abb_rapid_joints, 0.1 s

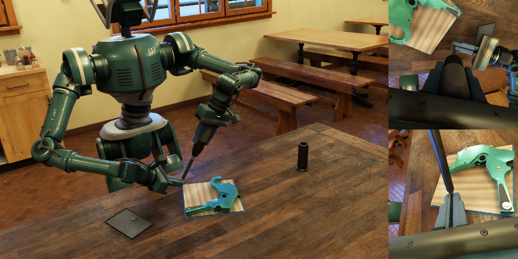R joints 36 35 -60 90 -79 53 123, 416 -14 88, -8 84 -54, 98 -4 -20, 3. L joints 71 34 -68 93 99 -87 56, 451 68 242, -20 -42 -88, 5 -91 42, 36. Torso joints 440. Base. Camera 1383 -444 740, -81 43 -39, 49 87 -7
T_ROB_R: MoveAbsJ [36.3,34.6,-60.4,89.6,-78.6,52.9,122.5], vmax, fine, tool0;
T_ROB_R: g_MoveTo 2.5;
T_ROB_L: MoveAbsJ [70.7,33.6,-68.1,92.6,98.8,-87.2,56.4], vmax, fine, tool0;
T_ROB_L: g_MoveTo 35.6;
Set_torso [440.1];
Set_base [0.0,0.0,0.0];

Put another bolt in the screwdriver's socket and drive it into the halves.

T_ROB_R: MoveAbsJ [36.2,34.6,-60.4,89.6,-78.6,52.9,122.4], vmax, fine, tool0;
T_ROB_R: g_MoveTo 0.0;
T_ROB_L: MoveAbsJ [70.4,33.5,-68.2,92.5,98.5,-86.9,56.4], vmax, fine, tool0;
T_ROB_L: g_MoveTo 0.4;
